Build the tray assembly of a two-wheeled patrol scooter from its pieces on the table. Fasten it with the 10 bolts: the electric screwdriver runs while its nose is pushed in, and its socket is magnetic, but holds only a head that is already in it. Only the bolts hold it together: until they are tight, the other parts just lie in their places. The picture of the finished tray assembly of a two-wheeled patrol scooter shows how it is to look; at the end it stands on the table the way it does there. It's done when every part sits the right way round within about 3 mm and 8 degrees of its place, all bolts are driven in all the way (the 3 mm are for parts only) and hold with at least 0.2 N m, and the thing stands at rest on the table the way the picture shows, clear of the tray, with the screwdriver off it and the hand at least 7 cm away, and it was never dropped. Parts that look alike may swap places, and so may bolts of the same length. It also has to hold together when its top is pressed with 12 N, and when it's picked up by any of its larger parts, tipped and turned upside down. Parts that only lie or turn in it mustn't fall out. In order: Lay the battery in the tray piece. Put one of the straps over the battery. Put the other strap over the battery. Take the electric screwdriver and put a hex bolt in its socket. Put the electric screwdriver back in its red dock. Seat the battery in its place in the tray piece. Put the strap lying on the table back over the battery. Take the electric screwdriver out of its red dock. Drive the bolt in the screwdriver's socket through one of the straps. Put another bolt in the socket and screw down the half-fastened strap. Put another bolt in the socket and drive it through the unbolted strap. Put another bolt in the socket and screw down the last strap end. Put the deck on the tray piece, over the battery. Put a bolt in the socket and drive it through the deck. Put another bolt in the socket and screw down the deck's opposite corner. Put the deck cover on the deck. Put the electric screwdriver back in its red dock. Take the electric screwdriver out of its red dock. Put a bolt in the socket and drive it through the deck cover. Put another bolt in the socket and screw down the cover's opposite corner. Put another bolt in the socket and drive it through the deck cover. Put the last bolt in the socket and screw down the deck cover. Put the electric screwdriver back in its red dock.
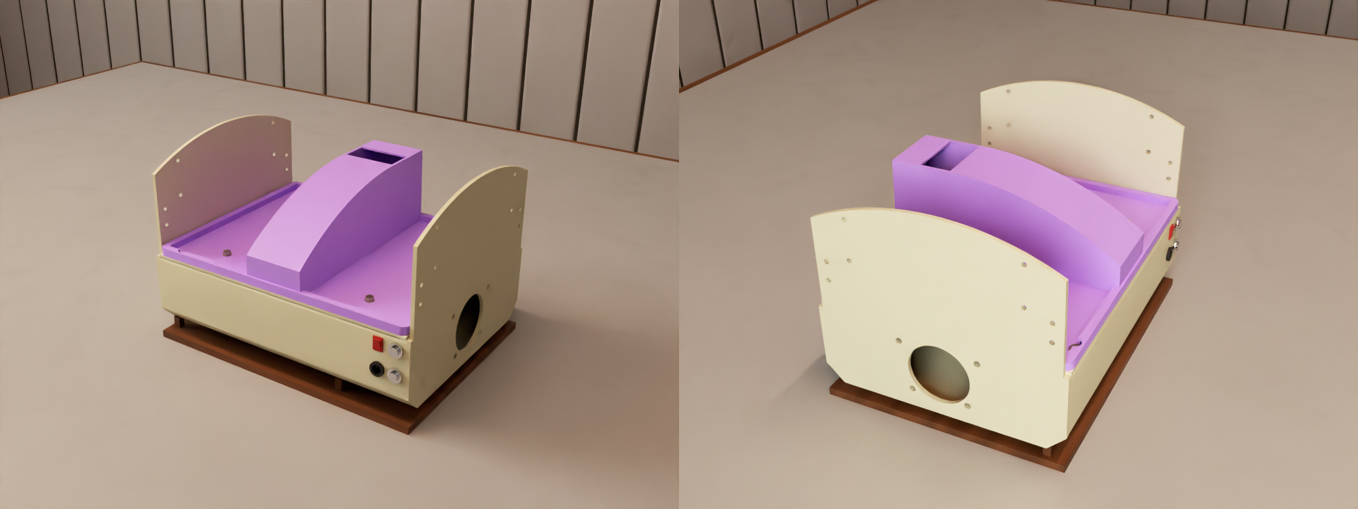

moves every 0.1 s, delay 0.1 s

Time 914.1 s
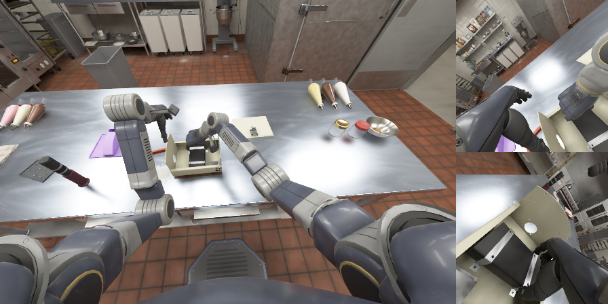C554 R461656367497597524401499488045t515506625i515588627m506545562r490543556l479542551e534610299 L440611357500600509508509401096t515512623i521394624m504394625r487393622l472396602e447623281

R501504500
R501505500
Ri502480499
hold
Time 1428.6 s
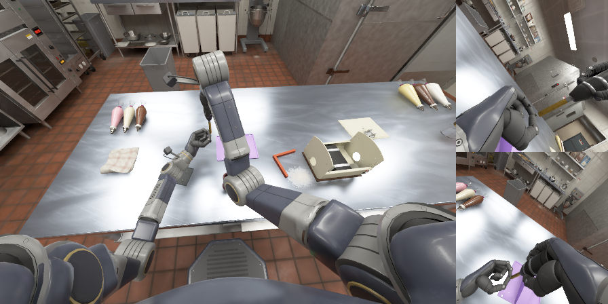C554 R482595364493600502491497600027t516528623i524568625m507571625r490543556l479542551e512603293 L482629366594480527527500404000t518461606i519449608m506455564r490458557l479459552e435634250

Lt501488493i502510493
Lt501486491i502512491m500500499
Lt501487492r500499499l500500499
Li502512491
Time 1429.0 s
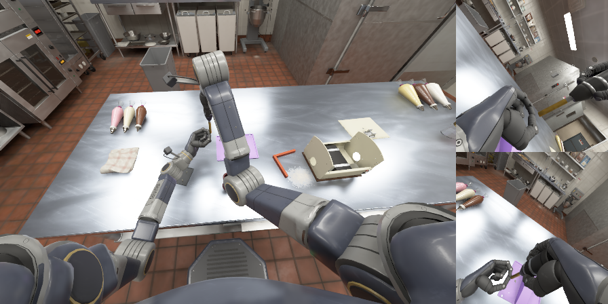C554 R482595364493600502491497600027t516528623i524568625m507571625r490543556l479542551e512603293 L482629366594480527527500404000t517459605i520451607m506455564r490458557l479458552e435634250

Li502511492m500500499r500499499
hold
hold
Lt502487492
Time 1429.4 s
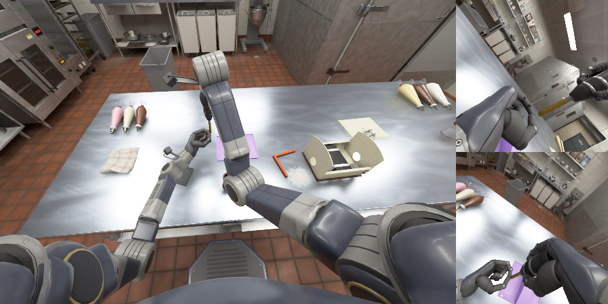C554 R482595364493600502491497600027t516528623i524568625m507571625r490543556l479542551e512603293 L482629366594480527527500404000t517460605i520451607m506455563r490457556l478458551e435634250

Lr500500499
hold
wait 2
L501501499t502490494i502509494
L500502499t501492496i501507496
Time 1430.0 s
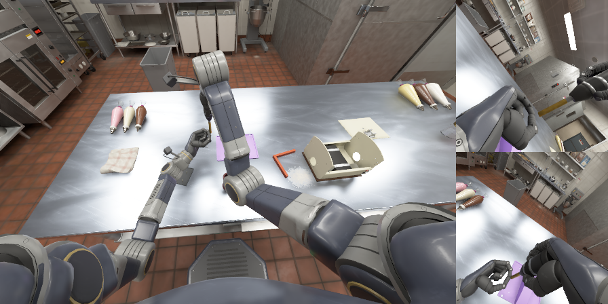C554 R482595364493600502491497600027t516528623i524568625m507571625r490543556l479542551e512603293 L482629366594480527527500404000t517459606i520450607m506455563r490457556l478459551e435634250

L500504498t501494497i501505497
L501506498t501495498i501504498
L502505498t501496498i500503498
L501501499t501497498
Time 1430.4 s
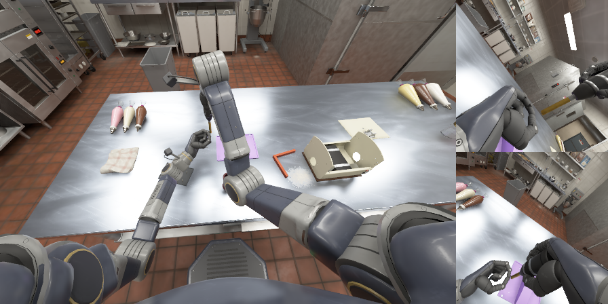C554 R482595364493600502491497600027t516528623i524568625m507571625r490543556l479542551e512603293 L482631366594480527527500404000t517460606i520450607m506455563r490457556l478459551e436634250

Li500502499m500500501r500500501
Lt501497499i500502499l500500501
Lt501497499m500500502r500501502
Li500502499m500501502l501501502
Lm500501502r500501502
Lt501498499m500500502
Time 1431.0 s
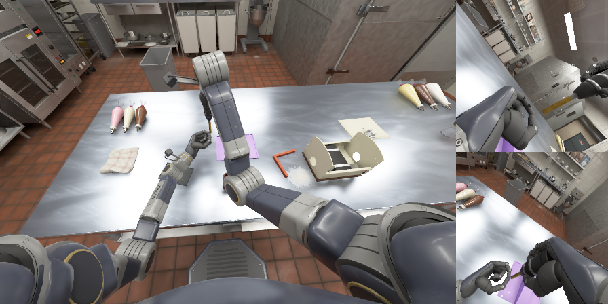C554 R482595364493600502491497600027t516528623i524568625m507571625r490543556l479542551e512603293 L482632366594480527527500404000t517460606i519450607m506456566r490459559l479459553e436634250

Lm500500502r500500501l500500501
Lr500500501
Ll500500501
Lm500500501
Li500502499
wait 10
Rt504531488
hold
hold
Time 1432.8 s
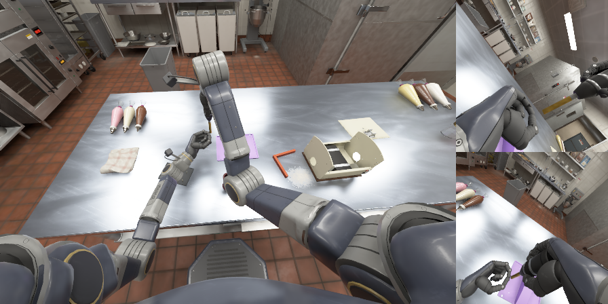C554 R482595364493600502491497600027t516528623i524569625m507571625r490543556l479542551e512603293 L482632366594480527527500404000t517460606i519450608m507456568r490459560l479460554e436634250

hold
R505497500t502530488 L499501499500501504500
R514496503501500499500 L494503499498501511500
R524494507503500499500 L488505500495502519500
